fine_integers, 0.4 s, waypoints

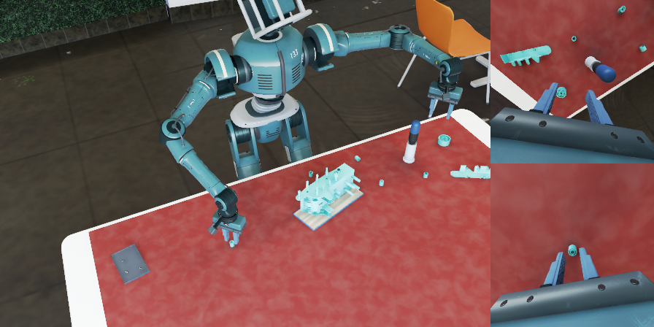R 489 -365 38, 0 0 -100, -72 -70 0, 28. L 407 549 245, 0 0 -100, -80 -60 0, 54. Base. Camera 1616 -640 1454, -71 22 -67, 36 93 -7
48884,-36524,3785,28901,-12259,-48,2772,40745,54919,24521,28120,-13976,16,5384,0,0,0

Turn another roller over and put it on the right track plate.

48884,-36524,2385,28903,-12254,-45,2679,40783,54891,24461,28038,-13926,69,5384,1,55,0
